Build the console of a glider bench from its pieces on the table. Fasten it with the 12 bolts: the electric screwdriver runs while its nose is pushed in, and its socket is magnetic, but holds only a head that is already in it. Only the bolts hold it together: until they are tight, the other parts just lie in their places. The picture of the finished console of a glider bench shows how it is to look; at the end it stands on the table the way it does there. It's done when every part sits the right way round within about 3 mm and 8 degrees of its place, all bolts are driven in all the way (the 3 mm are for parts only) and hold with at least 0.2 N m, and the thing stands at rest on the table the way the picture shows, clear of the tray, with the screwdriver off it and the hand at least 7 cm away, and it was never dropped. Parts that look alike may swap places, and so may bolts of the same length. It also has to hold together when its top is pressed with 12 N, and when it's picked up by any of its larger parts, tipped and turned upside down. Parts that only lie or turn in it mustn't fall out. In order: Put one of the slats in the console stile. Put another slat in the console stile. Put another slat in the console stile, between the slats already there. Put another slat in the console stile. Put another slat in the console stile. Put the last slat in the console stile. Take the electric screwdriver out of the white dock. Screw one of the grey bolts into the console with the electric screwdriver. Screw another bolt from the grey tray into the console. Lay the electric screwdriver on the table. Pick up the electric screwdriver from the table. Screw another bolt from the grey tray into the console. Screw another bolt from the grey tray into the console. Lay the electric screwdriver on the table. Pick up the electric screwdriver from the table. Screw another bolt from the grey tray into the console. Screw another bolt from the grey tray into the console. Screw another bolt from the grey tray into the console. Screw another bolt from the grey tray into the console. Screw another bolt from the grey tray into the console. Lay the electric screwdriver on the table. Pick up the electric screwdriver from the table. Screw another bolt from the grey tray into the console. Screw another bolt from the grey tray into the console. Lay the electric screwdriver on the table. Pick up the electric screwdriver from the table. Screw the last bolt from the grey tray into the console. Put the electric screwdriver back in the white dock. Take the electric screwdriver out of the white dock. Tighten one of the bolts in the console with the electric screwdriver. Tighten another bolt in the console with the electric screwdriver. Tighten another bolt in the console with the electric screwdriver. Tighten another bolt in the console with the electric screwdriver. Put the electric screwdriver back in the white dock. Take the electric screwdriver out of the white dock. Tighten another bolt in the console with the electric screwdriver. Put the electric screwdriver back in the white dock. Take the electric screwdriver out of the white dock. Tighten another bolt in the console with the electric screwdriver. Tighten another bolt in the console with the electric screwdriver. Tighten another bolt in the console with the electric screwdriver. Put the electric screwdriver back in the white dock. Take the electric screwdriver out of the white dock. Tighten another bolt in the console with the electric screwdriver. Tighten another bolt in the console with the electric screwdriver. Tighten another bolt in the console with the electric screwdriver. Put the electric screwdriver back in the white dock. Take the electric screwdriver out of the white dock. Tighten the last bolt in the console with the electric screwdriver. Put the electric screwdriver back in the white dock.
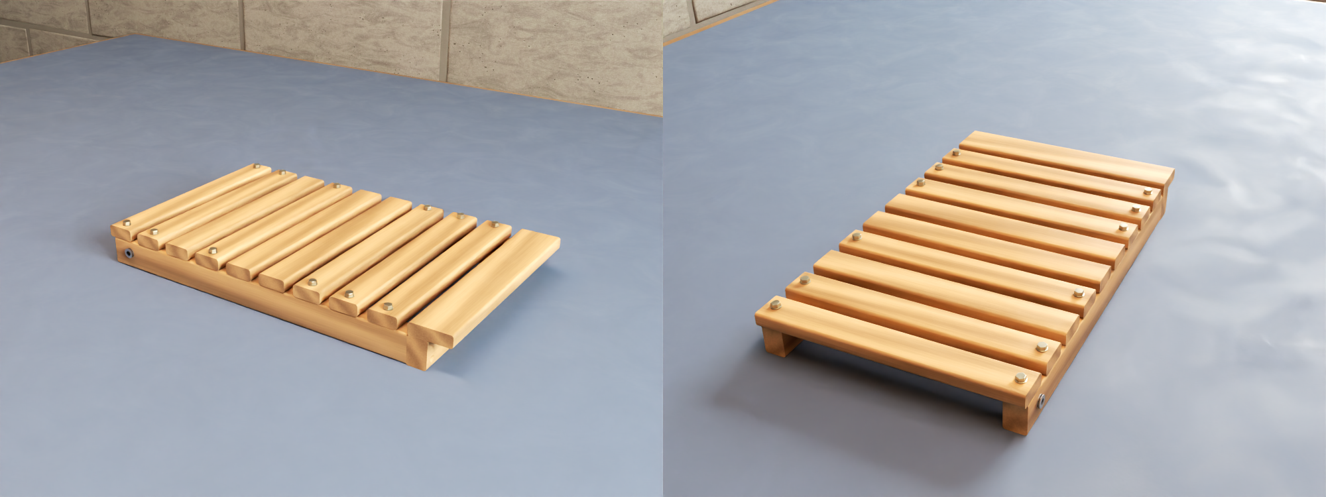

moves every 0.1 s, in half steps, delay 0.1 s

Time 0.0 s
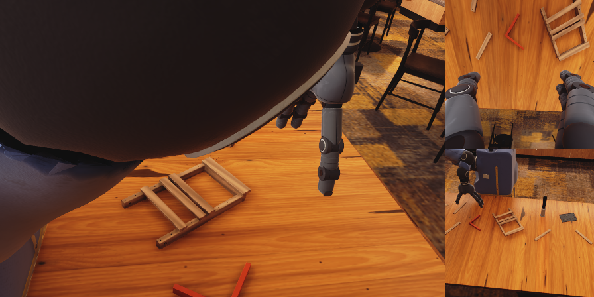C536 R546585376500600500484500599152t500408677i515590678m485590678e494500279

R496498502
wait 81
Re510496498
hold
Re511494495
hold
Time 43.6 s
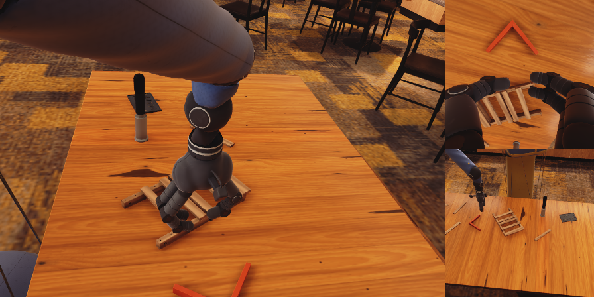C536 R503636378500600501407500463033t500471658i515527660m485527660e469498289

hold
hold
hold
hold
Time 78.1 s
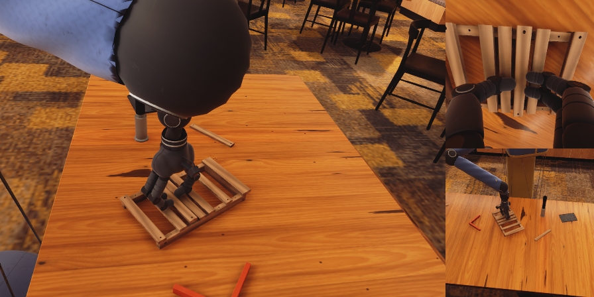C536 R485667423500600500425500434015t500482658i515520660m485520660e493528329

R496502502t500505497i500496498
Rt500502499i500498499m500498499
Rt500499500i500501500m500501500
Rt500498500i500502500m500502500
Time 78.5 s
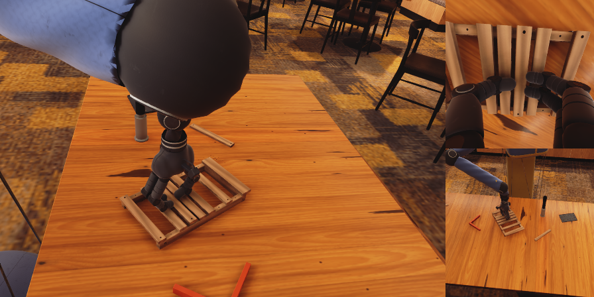C536 R485668423500600500425500434016t500482658i515520660m485520660e494528329

Rt500497500i500503500m500503500
Rt500496500i500502500m500502500
hold
hold
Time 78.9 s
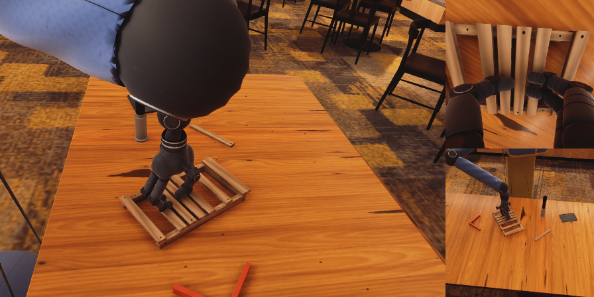C536 R485668423500600500425500434022t500477658i515522660m485522660e494528329

hold
R498496501
R498494501t500498500i500501500m500501500
R498488501t500497501i500503500m500503500
R496480500t500498501i500501500m500501500
R496470500t500495500i500505500m500505500
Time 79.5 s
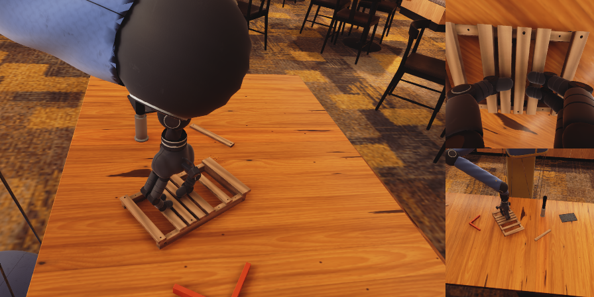C536 R485667423500600500425500434025t500476658i515523660m485523660e493528329

R498464501t500496500
R498474501
R498488501i500501500
hold
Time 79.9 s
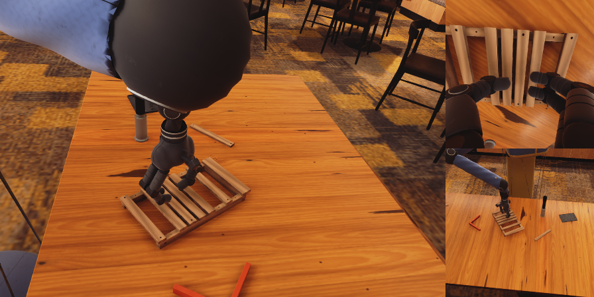C536 R485661423500600500425500434034t500471659i515528660m485527660e493525327

hold
hold
hold
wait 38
R498486505
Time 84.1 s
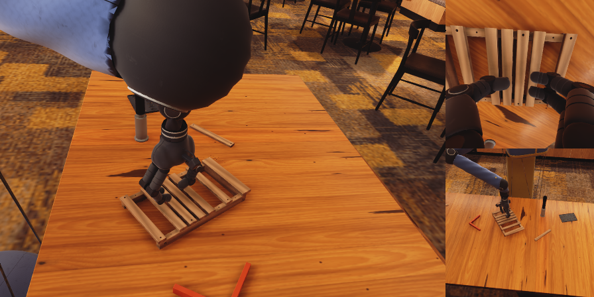C536 R485661423500600500425500434034t500471659i515528660m485528660e493525328

R500472511e504484505
R508472538500496500500
R517486571500494500500
R525496594498492501500
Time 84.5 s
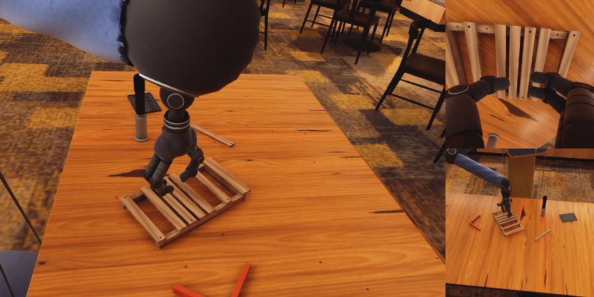C536 R487657431500600500427500432034t500471659i515527660m485528660e497523335

R528498601498492501500
R525496600500492500500e525502594
R522496597501492497500
R522496597501492497500
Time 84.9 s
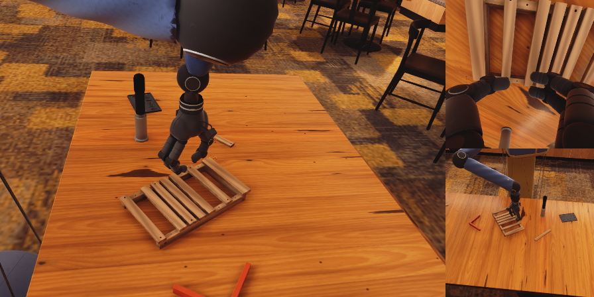C536 R493657450499600500430499428034t500471659i515527660m485528660e501524352

R522498597502492499500
R524496598502492499500
R524496598499492498500e508502595
R523496601499492498500
